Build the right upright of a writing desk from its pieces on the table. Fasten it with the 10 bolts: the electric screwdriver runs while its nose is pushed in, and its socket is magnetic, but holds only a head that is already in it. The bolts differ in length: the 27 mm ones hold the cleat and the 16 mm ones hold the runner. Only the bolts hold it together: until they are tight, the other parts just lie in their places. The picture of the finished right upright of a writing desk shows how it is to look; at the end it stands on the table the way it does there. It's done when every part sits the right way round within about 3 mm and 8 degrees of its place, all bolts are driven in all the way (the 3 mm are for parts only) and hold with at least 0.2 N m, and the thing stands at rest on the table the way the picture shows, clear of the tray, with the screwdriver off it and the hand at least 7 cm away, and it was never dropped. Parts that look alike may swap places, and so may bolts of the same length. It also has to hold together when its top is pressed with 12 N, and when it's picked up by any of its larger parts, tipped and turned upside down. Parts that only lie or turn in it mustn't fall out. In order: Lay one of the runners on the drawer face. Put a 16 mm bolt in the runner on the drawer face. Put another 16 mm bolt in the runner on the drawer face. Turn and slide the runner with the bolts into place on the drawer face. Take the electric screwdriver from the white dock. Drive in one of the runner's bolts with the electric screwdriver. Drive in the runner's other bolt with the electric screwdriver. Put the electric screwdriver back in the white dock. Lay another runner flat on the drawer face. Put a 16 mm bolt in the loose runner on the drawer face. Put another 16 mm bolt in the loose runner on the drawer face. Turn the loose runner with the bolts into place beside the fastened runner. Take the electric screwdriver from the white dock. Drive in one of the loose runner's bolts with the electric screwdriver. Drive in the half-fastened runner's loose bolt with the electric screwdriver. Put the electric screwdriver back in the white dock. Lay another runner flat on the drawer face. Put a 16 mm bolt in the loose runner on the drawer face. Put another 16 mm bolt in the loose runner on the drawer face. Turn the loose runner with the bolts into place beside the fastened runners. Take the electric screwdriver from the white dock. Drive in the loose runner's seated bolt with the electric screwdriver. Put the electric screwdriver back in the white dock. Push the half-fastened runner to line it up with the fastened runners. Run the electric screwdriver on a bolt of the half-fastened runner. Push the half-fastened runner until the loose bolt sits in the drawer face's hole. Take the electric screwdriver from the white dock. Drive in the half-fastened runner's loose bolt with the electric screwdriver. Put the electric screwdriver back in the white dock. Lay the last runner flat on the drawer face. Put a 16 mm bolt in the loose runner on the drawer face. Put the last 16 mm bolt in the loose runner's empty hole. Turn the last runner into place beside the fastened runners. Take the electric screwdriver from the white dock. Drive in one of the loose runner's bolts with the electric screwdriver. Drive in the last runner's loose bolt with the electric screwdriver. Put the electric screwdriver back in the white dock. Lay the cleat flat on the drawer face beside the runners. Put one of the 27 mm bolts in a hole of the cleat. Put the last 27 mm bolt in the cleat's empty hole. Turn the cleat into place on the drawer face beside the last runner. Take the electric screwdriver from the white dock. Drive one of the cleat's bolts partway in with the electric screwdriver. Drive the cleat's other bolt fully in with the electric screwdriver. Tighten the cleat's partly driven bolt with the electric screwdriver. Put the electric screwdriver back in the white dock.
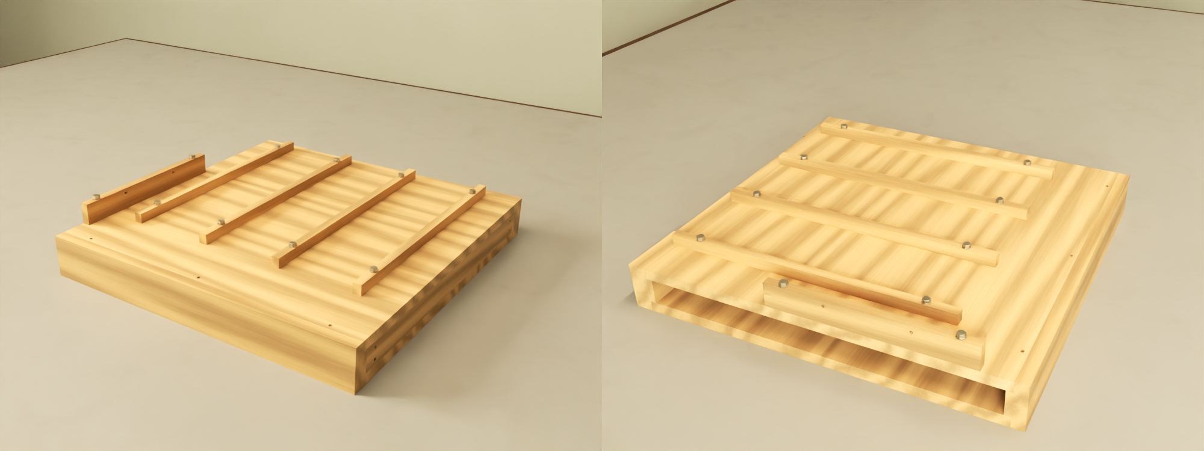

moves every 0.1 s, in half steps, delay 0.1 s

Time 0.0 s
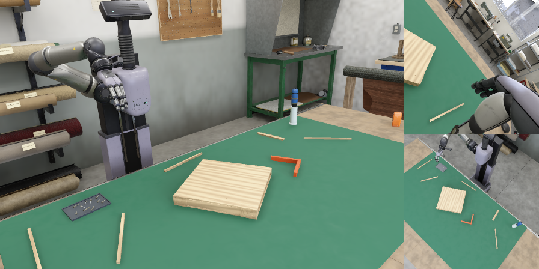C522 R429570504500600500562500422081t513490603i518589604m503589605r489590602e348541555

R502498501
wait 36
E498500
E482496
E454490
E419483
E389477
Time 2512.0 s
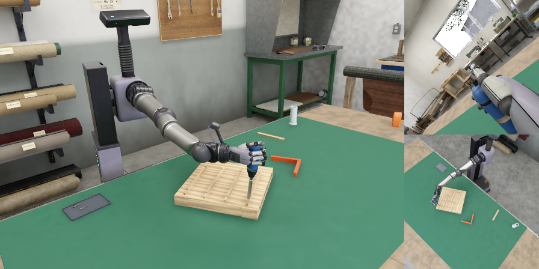C522 R547603480591490539540511409000t556579567i519549580m504543577r489548576e460600549

hold
R498496506
hold
hold
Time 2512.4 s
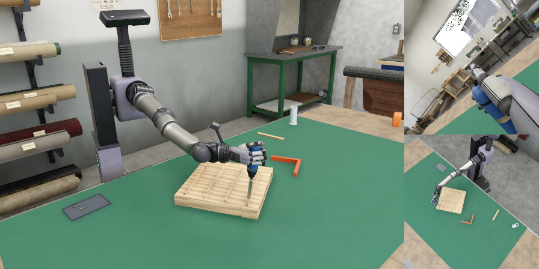C522 R547603480592490539540511409000t556579567i519549580m504543577r489548576e459600549

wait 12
R498494506
Re491500495
hold
R496494505
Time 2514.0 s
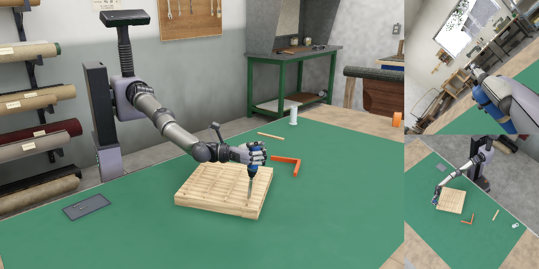C522 R547603480591490539540511409000t556579567i519549580m504543577r489548576e459600549

hold
hold
hold
hold
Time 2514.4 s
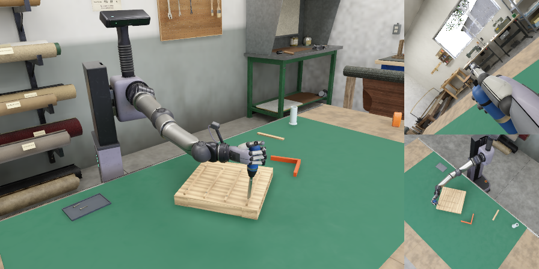C522 R547603480592490539540511409000t556579567i519549580m504543577r489548576e458600548

R498496506
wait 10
R498498506
R498500506
hold
hold
hold
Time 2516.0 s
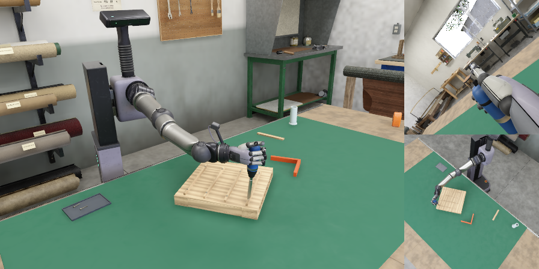C522 R547604480592490539540511409000t556579567i519549580m504543577r489548576e458600548

hold
hold
hold
hold
hold
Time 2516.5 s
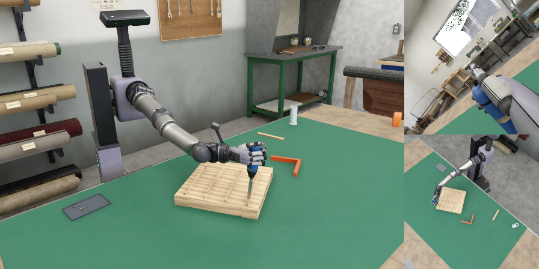C522 R547604480592490539540511409000t556579567i519549580m504543577r489548576e458600548

hold
hold
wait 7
R498498506
hold
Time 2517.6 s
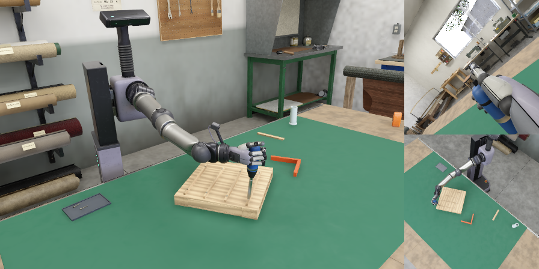C522 R547604480592490539540511409000t556579567i519549580m504543577r489548576e458600548

hold
hold
Rr500499499
hold
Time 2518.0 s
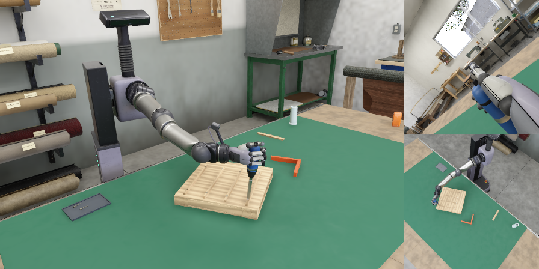C522 R547604480592490539540511409000t556579567i519549580m504543577r489548576e458600548

hold
hold
hold
hold
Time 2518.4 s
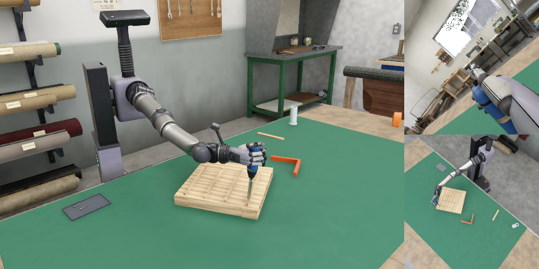C522 R547604480592490539540511409000t556579567i519549580m504543577r489547576e458600548

hold
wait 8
R498498506
hold
hold
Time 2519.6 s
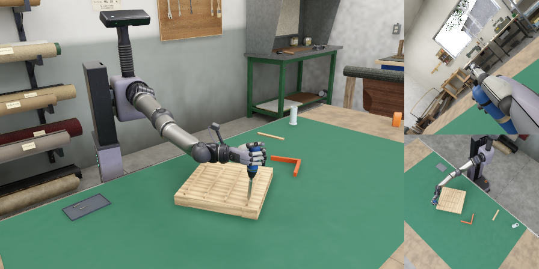C522 R547604480592490539540511409000t556579567i519549580m504543577r489547576e458600548

hold
hold
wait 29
R495498509497500500500
R493498515494500498500e457522483
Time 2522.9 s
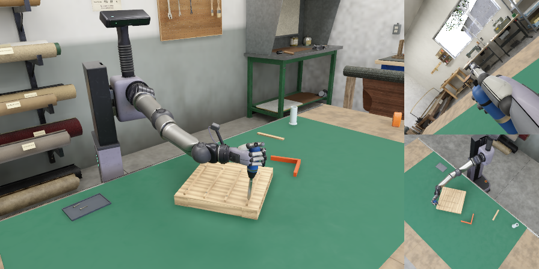C522 R547604480592490539540511409000t556579567i519549580m504543577r489547576e458600548

R489498520491500495500
R482498519489502494500
R480494515488502493500m500499497
R482498516489502491500i499498498
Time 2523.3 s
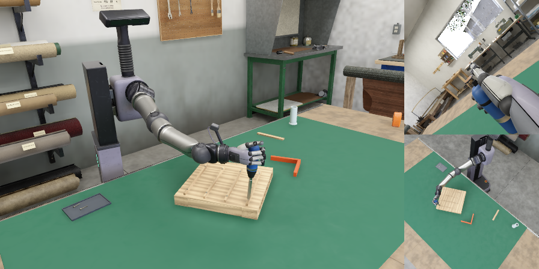C522 R546605483591490540541507409000t556579567i519549580m504543577r489547576e452603546

R485500519489502491500
R485500521491500492500
R487500516492500494500r501499498
R491500511
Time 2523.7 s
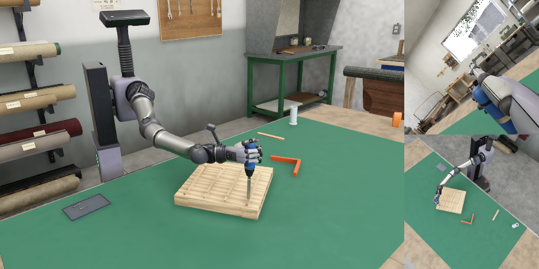C522 R544604485591489540540499408000t556579567i518548579m504543577r489547576e445608545

R492500507498500499500
Rm500499497
R496500502
R497498497
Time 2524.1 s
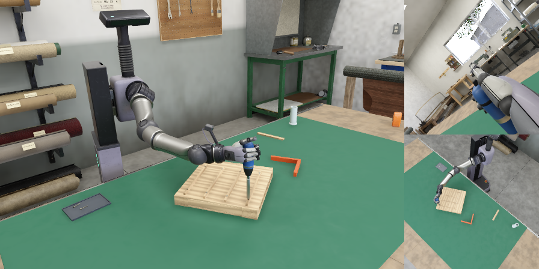C522 R543604487591488541540497409000t556579567i518548579m504543577r490547576e443610545

hold
R501498498
R503498500
R506496502
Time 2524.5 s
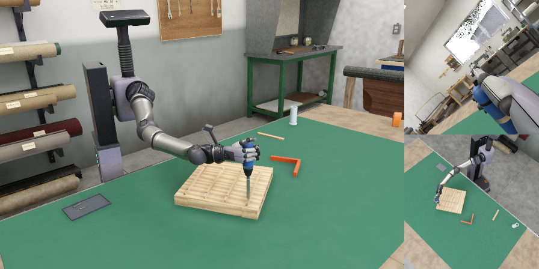C522 R543604486591488540540497409000t556579567i518548579m504543577r490547576e443610545

hold
R505496507
R501498508
R500496510
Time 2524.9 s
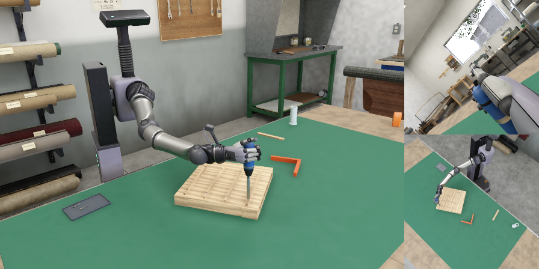C522 R543604486591488540540497409000t556579567i518548579m504542577r490547576e444609545

R498496509m500499497
R497496507
R495498506
R495496503
